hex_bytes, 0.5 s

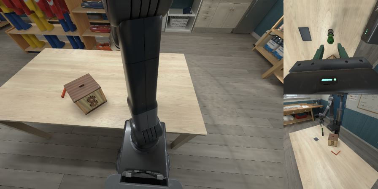R -59 475 514, 0 100 0, 14 0 -99, 46. Base. Camera 742, 0 81 59, 100 0 0

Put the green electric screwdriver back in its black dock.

done
